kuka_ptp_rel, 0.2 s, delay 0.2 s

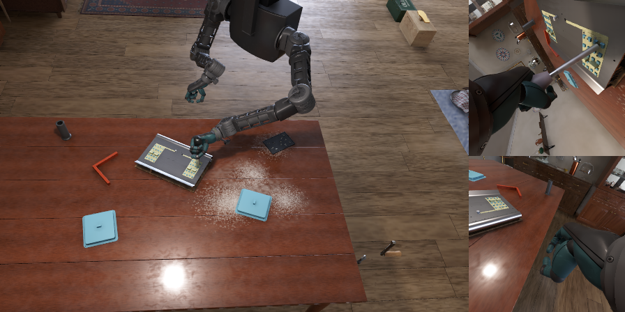R joints 13 15 -51 125 -21 -111 93, 418 -61 95, 20 19 -96, 70 -72 0, 3, tips 17 34 106, 18 61 108, 6 44 74, -10 40 66. L joints 85 44 -118 94 -29 -44 37, 713 228 167, 89 43 -12, -43 90 8, 0, tips 36 -62 103, 19 -34 73, 6 -34 71, -9 -30 65. Torso joints 401. Base. Camera 1347 882 1419, -49 -34 -80, -65 75 8

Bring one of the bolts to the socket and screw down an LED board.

R: PTP_REL {A1 -0.05, A2 0.04, A3 -0.02, A4 0.07, A5 -0.01, A6 -0.02, A7 0.01}
R: GRIP(3.2)
L: PTP_REL {A1 -0.17, A2 0.17, A3 -0.01, A4 0.48, A5 -0.09, A6 -0.38, A7 -0.12}
